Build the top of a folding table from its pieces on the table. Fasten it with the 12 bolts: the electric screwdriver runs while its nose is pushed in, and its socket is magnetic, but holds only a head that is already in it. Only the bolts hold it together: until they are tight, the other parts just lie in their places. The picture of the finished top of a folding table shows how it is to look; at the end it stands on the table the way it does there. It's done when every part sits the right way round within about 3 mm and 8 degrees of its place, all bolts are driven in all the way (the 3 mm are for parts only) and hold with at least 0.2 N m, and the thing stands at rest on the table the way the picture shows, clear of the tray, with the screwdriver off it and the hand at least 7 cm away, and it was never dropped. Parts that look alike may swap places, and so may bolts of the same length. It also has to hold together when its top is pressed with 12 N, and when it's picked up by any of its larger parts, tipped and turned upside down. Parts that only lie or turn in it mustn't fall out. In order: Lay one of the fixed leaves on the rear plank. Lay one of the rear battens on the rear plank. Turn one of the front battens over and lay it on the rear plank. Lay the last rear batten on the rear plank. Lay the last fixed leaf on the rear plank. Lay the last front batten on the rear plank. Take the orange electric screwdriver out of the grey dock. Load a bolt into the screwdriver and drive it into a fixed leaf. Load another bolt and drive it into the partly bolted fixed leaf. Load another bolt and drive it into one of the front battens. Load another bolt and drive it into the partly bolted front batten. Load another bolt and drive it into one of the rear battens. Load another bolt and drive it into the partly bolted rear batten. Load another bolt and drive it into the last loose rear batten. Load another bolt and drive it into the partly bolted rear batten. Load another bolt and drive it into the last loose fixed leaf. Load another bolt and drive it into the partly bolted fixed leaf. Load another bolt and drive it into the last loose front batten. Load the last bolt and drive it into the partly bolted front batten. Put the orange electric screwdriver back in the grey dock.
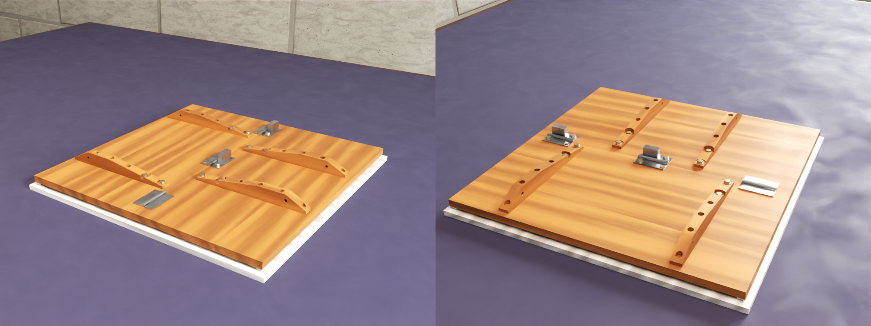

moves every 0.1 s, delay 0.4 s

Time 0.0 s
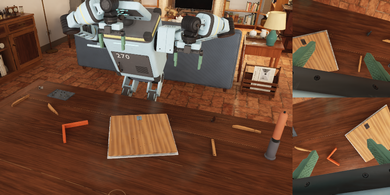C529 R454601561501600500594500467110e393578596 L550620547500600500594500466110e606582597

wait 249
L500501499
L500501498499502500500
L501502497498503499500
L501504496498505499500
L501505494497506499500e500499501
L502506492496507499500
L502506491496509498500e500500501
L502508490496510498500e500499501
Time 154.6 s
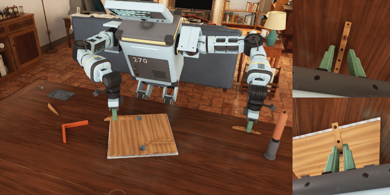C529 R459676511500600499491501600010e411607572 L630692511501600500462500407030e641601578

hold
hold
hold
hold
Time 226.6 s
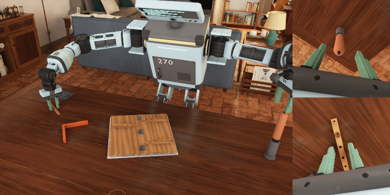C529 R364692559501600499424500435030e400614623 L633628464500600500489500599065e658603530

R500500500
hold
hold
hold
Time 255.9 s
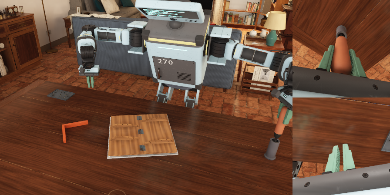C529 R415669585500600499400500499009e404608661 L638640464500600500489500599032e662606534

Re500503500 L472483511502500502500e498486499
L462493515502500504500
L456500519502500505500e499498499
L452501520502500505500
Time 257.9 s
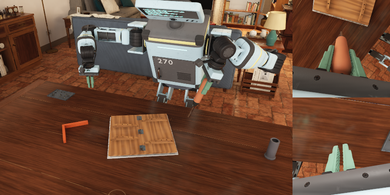C529 R415669585500600499400500499009e404608661 L554627499473595516492481598032e635601516

L451498518502500506500
L451501519503500506500
L453502519503500505500
L458502517502500504500
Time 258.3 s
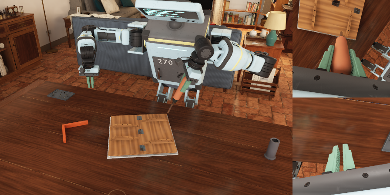C529 R415669585500600499400500499009e404609661 L533629508466592519493477597032e621602511

L465501514501500504500
L476500509501500503500
L487500505501499502500
L495500501
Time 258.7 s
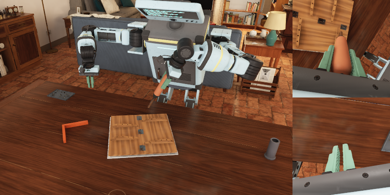C529 R415669585500600499400500499009e404608661 L511630517460588523495473596032e605604508

L499499500
hold
hold
hold
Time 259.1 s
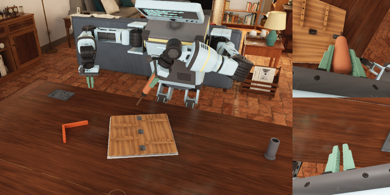C529 R415669585500600499400500499009e404608661 L502630520456587524495471596032e600605508

hold
B500498500
B500494500
B500489500
B500484500
B500479500
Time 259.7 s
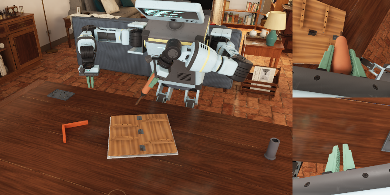C529 R415669585500600499400500499009e404608662 L502630520456587524496471596032e599604508

B500475500
B500472500
B500469500
B500466500
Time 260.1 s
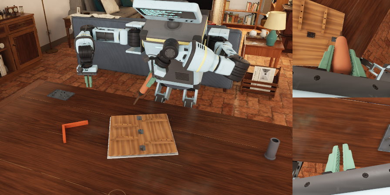C529 R410669587500600499400500499009e397608664 L497630522456587524496471596032e593604510

B500465500
B500464500
B500464500
B500464500
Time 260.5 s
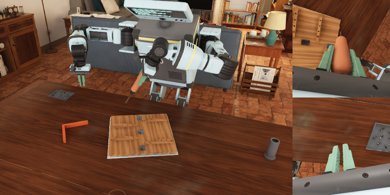C529 R398669592500600499400500499009e384608668 L485630526456587524496471596032e580604515

B500465500
B500467500
B500470500
B500473500
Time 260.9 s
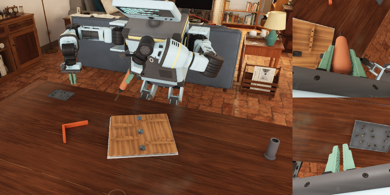C529 R382669597500600499400500499009e369608674 L470630532456587524496471596032e565604521

R501500500 B500476500
L501499500 B500480500
B500485500
B500490500
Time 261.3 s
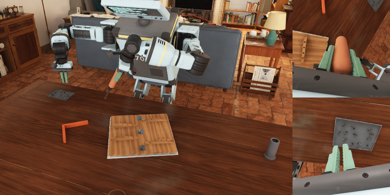C529 R369669602500600499400500499009e357608679 L456630537457587524496471596032e553604525

B500494500
hold
hold
hold
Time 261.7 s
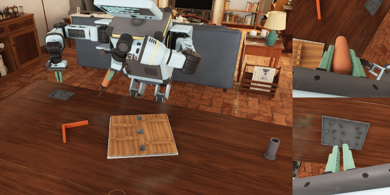C529 R361669605500600499400500499009e350608681 L448630540457587524496471596032e546604528

hold
hold
hold
hold
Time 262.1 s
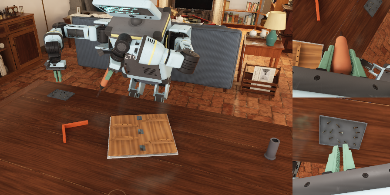C529 R361669605500600499400500499009e350608681 L448630540456587524496471596032e546605528

hold
hold
hold
hold
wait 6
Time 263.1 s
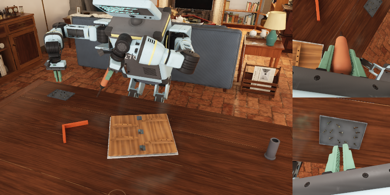C529 R361669605500600499400500499009e349608681 L448630540456587524496471596032e546605528

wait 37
R500500500500499500500
R501501500500495500500
R501503499500488500500
R502505498500479501500
R502507497500471501500
R503509496500464501500
R503510495499461501500
R504510495500460501500
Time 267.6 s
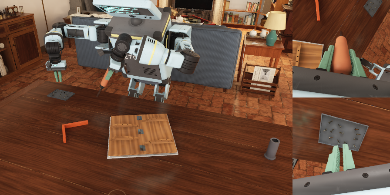C529 R361670605500600499401500486009e349608681 L448630540456587524496471596032e546605528

R504510495500459501500
R503510496500459501500
R503510496500459501500
R503510496500459501500
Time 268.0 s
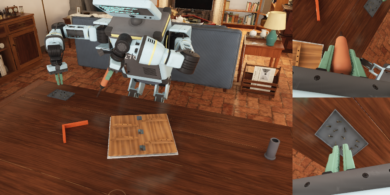C529 R362674602499600498428498430009e348609678 L448630540456587524496471596032e546604528

R503510496500459502500
R503510495501459502500
R504510495501460502500
R503509496501464502500
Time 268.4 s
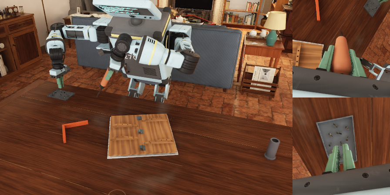C529 R363679600498600497484497401009e348609675 L448630540456587524496471596032e546604528

R503507497501469501500
R502505498500478501500
R501503499500487501500
R500501499500494500500
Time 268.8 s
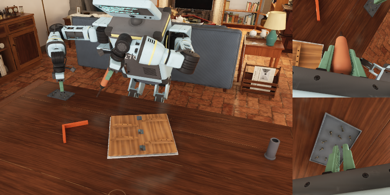C529 R365683598497600497542499409009e347610672 L448630540456587524496471596032e546604528

hold
R500500500
hold
hold
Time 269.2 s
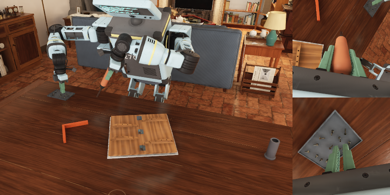C529 R365685597496600497562500422009e347611671 L448630540456587524496471596032e546605528

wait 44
R500501500
R500503501
R500505501
R500509501500501500500
R500511501
R500511500
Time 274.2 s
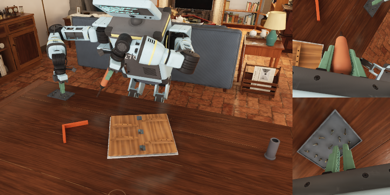C529 R365685597497600497562499422009e347611671 L448630540456587524496471596032e546605528

R501510500
R501508501501501501500
R500505500
R499503500500500500500
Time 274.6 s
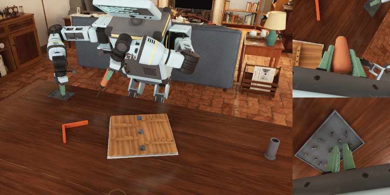C529 R365690597497600497561499421009e347611670 L448630540456587524496471596032e546605528

R499502500
hold
R500501500
R500501500500500500491
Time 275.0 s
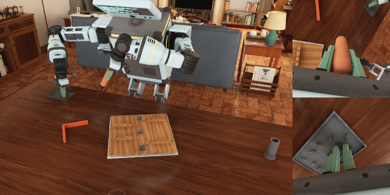C529 R365692597496600498561501421009e346612669 L448630540456587524496471596032e546604528

hold
hold
hold
hold
hold
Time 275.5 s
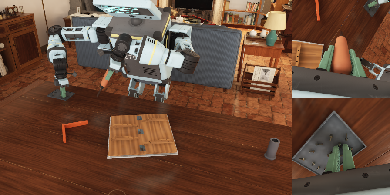C529 R365693597496600497561500421002e346612669 L448630540456587524496471596032e546605528

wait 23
R500498501 L500500500
R500495500 L499501500
R503490497499502499500 L499503501
R507487494498504497500 L498504501
R515487489497509494500 L498504501
R523489483497513490500 L498504501
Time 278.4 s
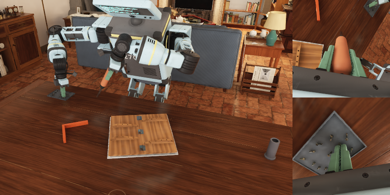C529 R365692597496600497561500421002e346612669 L448630540456587524496471596032e545605528

R531492477496517487500 L498503501
R535494474495520485500 L498502501
R537494473496521484500 L498502501
R537494472497521483500 L499503502
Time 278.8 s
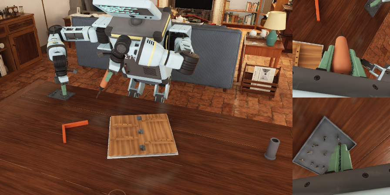C529 R371686592505600494550492413002e346612667 L447633540456587524496471596032e545606528

R538495471498520482500e499503478 L499503501
R539495471500520481500 L498502501
R539494471501520481500 L498502501
R539495472501519481500 L498502501
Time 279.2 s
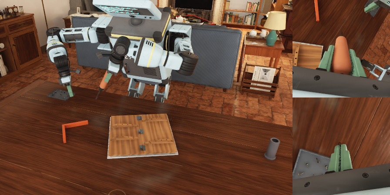C529 R387684580524596483517479404002e345614659 L446634541457587524496471596032e544607528

R539495472502518481500 L499503501
R539494472504517480500 L499502501
R535494474504516481500 L499502501
R530495479504513484500 L499502501
